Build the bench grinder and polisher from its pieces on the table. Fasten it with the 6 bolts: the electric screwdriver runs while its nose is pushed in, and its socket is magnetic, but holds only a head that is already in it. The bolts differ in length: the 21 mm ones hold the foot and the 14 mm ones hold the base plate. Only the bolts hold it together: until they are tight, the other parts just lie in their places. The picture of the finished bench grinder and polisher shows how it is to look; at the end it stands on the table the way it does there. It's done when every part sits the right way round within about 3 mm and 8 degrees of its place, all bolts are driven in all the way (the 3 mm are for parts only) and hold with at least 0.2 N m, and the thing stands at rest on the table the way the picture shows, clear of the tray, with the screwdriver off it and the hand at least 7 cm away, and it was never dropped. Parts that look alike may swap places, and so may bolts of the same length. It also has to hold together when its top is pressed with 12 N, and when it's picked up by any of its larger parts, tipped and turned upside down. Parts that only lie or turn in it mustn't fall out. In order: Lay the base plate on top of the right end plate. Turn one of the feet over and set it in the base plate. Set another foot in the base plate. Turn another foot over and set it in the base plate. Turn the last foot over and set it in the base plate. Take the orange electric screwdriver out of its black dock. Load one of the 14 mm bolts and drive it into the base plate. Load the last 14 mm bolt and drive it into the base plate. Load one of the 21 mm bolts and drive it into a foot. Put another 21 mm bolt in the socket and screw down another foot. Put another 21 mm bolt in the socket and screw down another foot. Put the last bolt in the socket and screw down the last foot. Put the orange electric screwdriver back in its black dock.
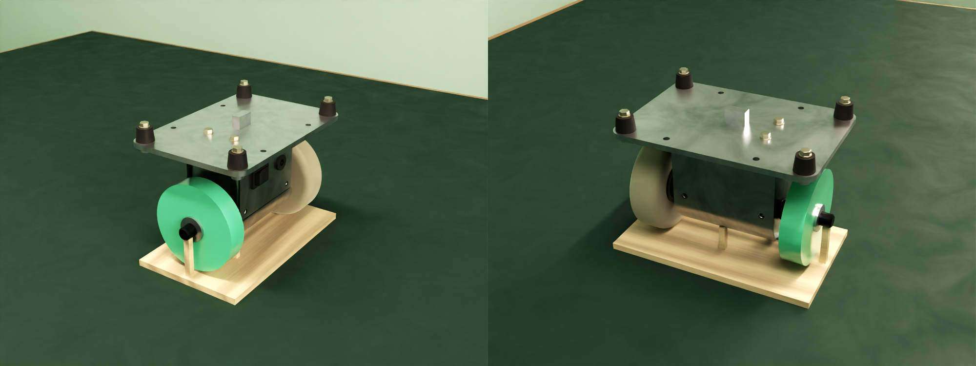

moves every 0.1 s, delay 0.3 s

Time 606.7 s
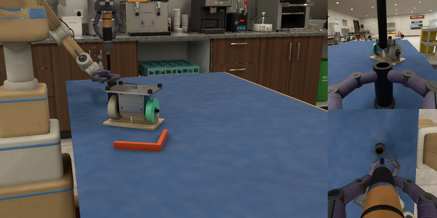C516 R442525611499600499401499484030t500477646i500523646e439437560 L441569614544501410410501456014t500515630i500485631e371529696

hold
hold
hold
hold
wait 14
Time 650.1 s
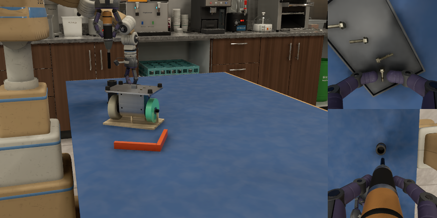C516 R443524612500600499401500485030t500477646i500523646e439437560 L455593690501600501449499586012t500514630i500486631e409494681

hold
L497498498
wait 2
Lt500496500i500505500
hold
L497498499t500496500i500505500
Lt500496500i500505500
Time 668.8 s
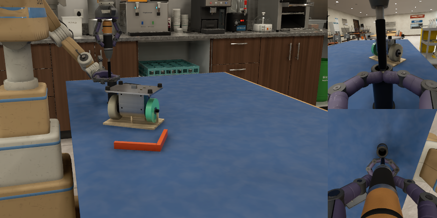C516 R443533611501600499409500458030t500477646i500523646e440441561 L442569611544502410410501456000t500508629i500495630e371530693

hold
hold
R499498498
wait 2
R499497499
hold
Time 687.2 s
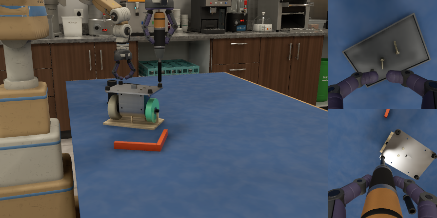C516 R495524546500600500401500484030t500477646i500523646e449440517 L450583679502600499582499558011t500514630i500486630e408480693

hold
Re507517499
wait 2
R497498500
hold
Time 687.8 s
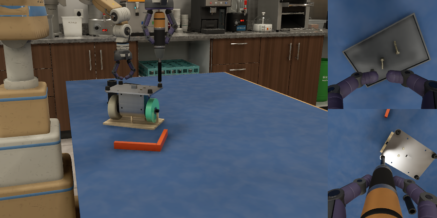C516 R495524546501600500401501484030t500477646i500523646e450442516 L450583679502600499582499558011t500514630i500486630e408480693

hold
hold
hold
hold
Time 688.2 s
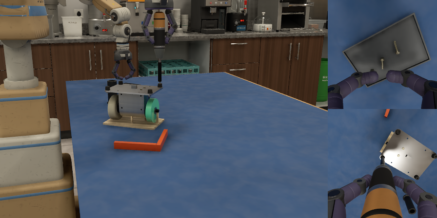C516 R495524546501600500401501484030t500477646i500523646e450443516 L450583679502600499582499557011t500514630i500486631e408480693

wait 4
R498499500
R498501500
hold
R498501500
R498501500
hold
R498502500
hold
hold
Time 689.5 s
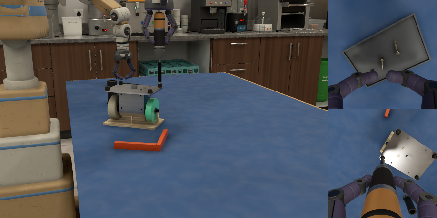C516 R495525546501600500401501484030t500477646i500523646e451444516 L449583679502600499582499558011t500514630i500486630e408480693

hold
hold
hold
R498502500
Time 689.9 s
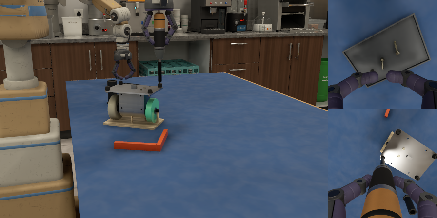C516 R495525546501600500401501484030t500477646i500523646e451444516 L449583679502600499582499558011t500514630i500486631e408480693

hold
hold
hold
hold
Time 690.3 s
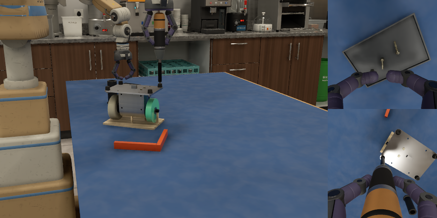C516 R495525546501600500401501484030t500477646i500523646e451444516 L449583679502600499582499557011t500514630i500486631e408480693

hold
R498502500
hold
hold
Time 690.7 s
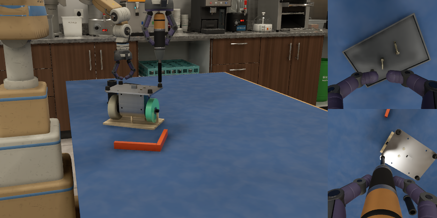C516 R495525546501600500401501484030t500477646i500523646e451444516 L449583679502600499582499558011t500514630i500486630e408480693

hold
hold
hold
hold
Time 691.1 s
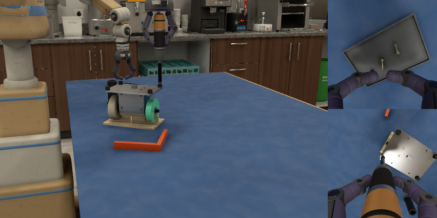C516 R495526546501600500401501484030t500477646i500523646e451444516 L449583679502600499582499558011t500514630i500486630e408480693

R498502500
hold
hold
hold
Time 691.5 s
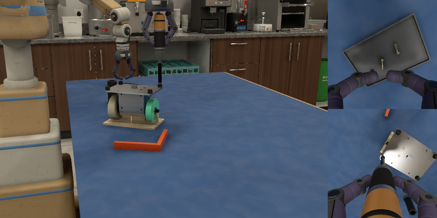C516 R495526546501600500401501484030t500477646i500523646e451444516 L449583679502600499582499558011t500514630i500486631e408480693

hold
hold
hold
R498501501
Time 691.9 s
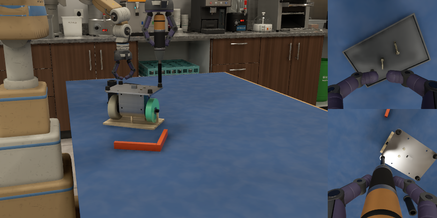C516 R495526546501600500401501484030t500477646i500523646e451444516 L449583679502600499582499558011t500514630i500486630e408480693

R498502501
hold
R498501500
hold
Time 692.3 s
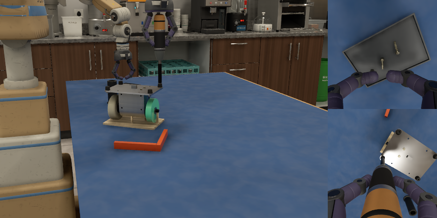C516 R495526546501600500401501484030t500477646i500523646e451445516 L449583679502600499582499558011t500514630i500486631e408480693

hold
hold
R497501500
hold
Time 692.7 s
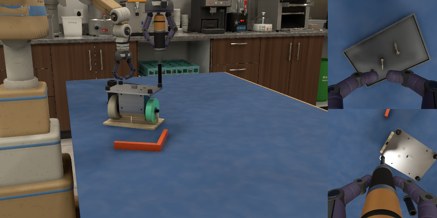C516 R495526546501600500401501484030t500477646i500523646e451445516 L449583679502600499582499558011t500514630i500486630e408480693

R498501500
hold
R498502501
hold
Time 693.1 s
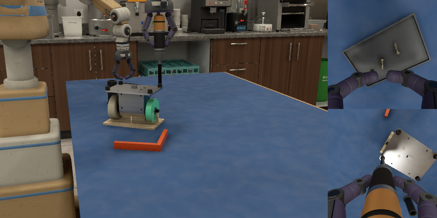C516 R495527546501600500401501484030t500477646i500523646e451445515 L449583679502600499582499558011t500514630i500486630e408480693

hold
Ri500466484
hold
hold
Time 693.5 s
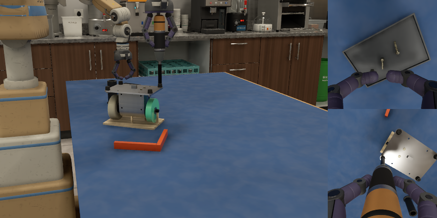C516 R495527546501600500401501484030t500477646i500523646e451445515 L449583679502600499582499558011t500514630i500486630e408480693

hold
hold
hold
hold
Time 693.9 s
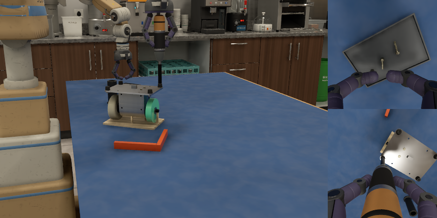C516 R495527546501600500401501484030t500477646i500523646e451445516 L449583679502600499582499558011t500514630i500486631e408480693

hold
R498502500
hold
hold
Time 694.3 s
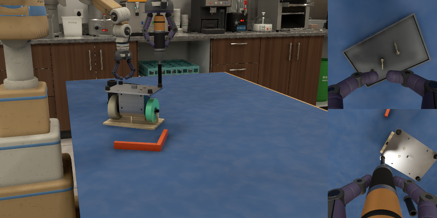C516 R495527546501600500401501484030t500477646i500523646e451445516 L449583679502600499582499558011t500514630i500486631e408480693

hold
hold
hold
hold
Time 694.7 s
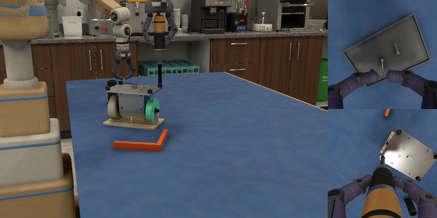C516 R495527546501600500401501484030t500477646i500523646e451445516 L449583679502600499582499558011t500514630i500486631e408480693

hold
Re506519501
hold
hold
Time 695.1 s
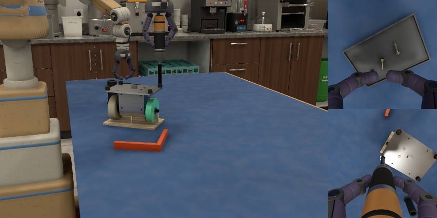C516 R495527546501600500401501484030t500477646i500523646e451445516 L449583679502600499582499558011t500514630i500486630e408480693

hold
R497501500
hold
hold
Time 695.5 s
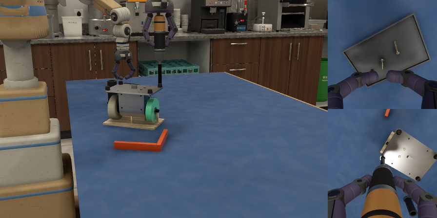C516 R495527546501600500401501484030t500477646i500523646e452449515 L450583679502600499582499558011t500514630i500486630e408480693

hold
hold
hold
hold
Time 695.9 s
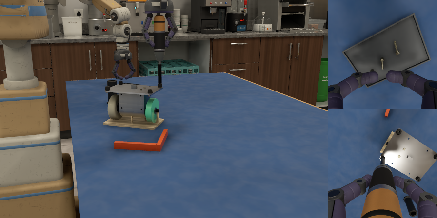C516 R495527546501600500401501484030t500477646i500523646e452449515 L449583679502600499582499558011t500514630i500486631e408480693

hold
hold
hold
hold
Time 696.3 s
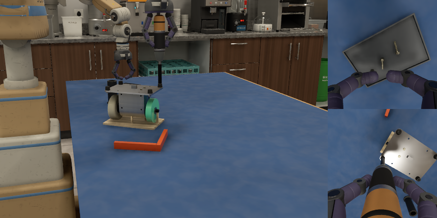C516 R495527546501600500401501484030t500477646i500523646e452449515 L449583679502600499582499558011t500514630i500486630e408480693

hold
hold
hold
hold
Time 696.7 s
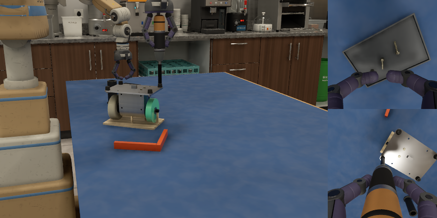C516 R495527546501600500401501484030t500477646i500523646e452449515 L449583679502600499582499558011t500514630i500486630e408480693

hold
hold
hold
hold
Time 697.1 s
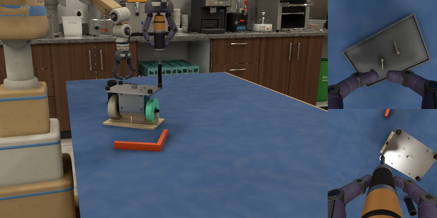C516 R495527546501600500401501484030t500477646i500523646e452449515 L449583679502600499582499558011t500514630i500486630e408480693

hold
hold
hold
hold
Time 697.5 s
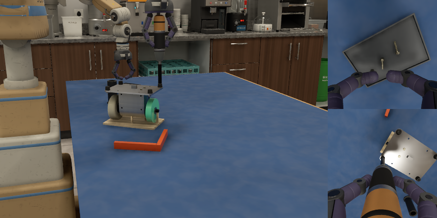C516 R495527546501600500401501484030t500477646i500523646e452449515 L449583679502600499582499558011t500514630i500486631e408480693

hold
hold
hold
hold
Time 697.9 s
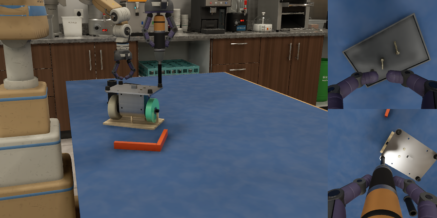C516 R495527546501600500401501484030t500477646i500523646e452449515 L449583679502600499582499558011t500514630i500486630e408480693

hold
hold
hold
hold
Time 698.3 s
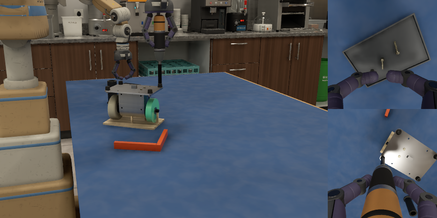C516 R495527546501600500401501484030t500477646i500523646e452449515 L449583679502600499582499558011t500514630i500486630e408480693

hold
hold
hold
hold
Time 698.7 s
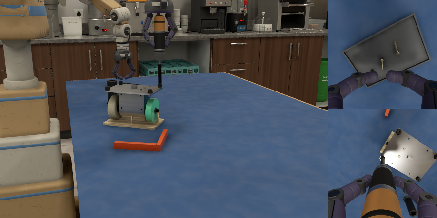C516 R495527546501600500401501484030t500477646i500523646e452449515 L449583679502600499582499558011t500514630i500486630e408480693

hold
hold
hold
hold
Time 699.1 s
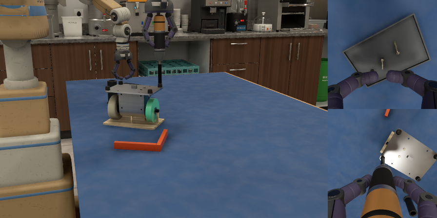C516 R495527546501600500401501484030t500477646i500523646e452449515 L449583679502600499582499558011t500514630i500486631e408480693

hold
hold
hold
hold
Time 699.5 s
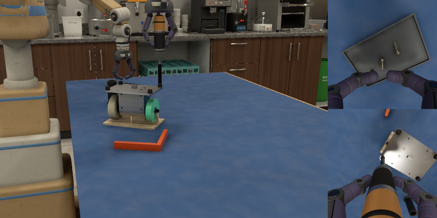C516 R495527546501600500401501484030t500477646i500523646e452449515 L449583679502600499582499558011t500514630i500486630e408480693

hold
R498501501 L499499500
R498498501 L499501500
R498496501 L499506500
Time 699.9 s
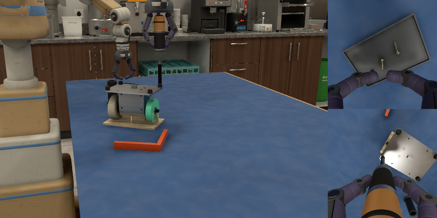C516 R495527546501600500401501484030t500477646i500523646e452449515 L449583679502600499582499558011t500514630i500486630e408480693

R497494501e499494505 L498514500
R497493501 L498519499
R497491501e498493505 L498517500
R497490501 L497512501
